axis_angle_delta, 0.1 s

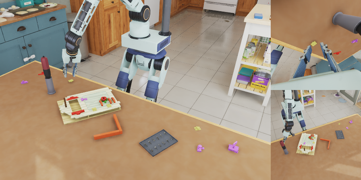R 485 -225 74, -11 -39 -92, 82 -55 14, 39. Base. Camera 1351 789 773, -71 -44 -54, -53 85 0

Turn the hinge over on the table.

position: -0.2 0.2 -0.6; rotation: -0.77 0.47 0.43 9.2; gripper: 3.8
